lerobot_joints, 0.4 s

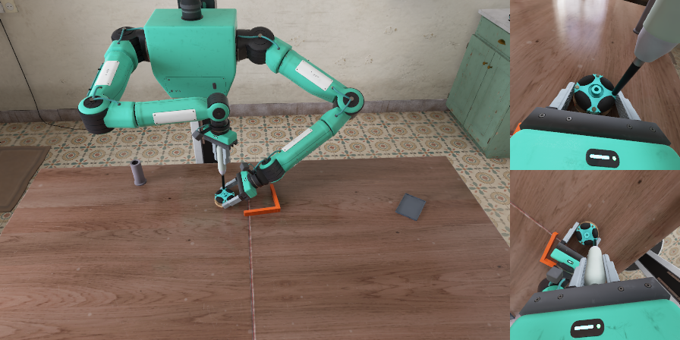R joints 82 3 -90 102 -98 92 -47, 436 116 175, 0 -1 -100, -58 -82 0, 30. L joints 53 57 -93 109 -60 19 -73, 469 120 16, 14 -84 -52, -99 -16 0, 77. Torso joints 634. Base. Camera 1443 240 989, -76 -1 -65, 0 100 0
{"right_j1.pos": 81.9, "right_j2.pos": 3.4, "right_j3.pos": -89.7, "right_j4.pos": 101.8, "right_j5.pos": -98.2, "right_j6.pos": 91.8, "right_j7.pos": -46.5, "right_grip.pos": 27, "left_j1.pos": 52.7, "left_j2.pos": 56.8, "left_j3.pos": -93.3, "left_j4.pos": 109.0, "left_j5.pos": -59.6, "left_j6.pos": 19.3, "left_j7.pos": -73.4, "left_grip.pos": 70, "t1.pos": 633.7, "forward.pos": 0.0, "left.pos": 0.0, "turn_left.pos": 0.0}

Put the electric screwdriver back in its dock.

{"right_j1.pos": 82.8, "right_j2.pos": 3.5, "right_j3.pos": -88.7, "right_j4.pos": 102.1, "right_j5.pos": -97.0, "right_j6.pos": 92.6, "right_j7.pos": -46.3, "right_grip.pos": 18, "left_j1.pos": 52.9, "left_j2.pos": 56.6, "left_j3.pos": -93.8, "left_j4.pos": 108.8, "left_j5.pos": -60.1, "left_j6.pos": 19.1, "left_j7.pos": -72.8, "left_grip.pos": 56, "t1.pos": 633.1, "forward.pos": 0.1, "left.pos": -0.1, "turn_left.pos": 0.0}
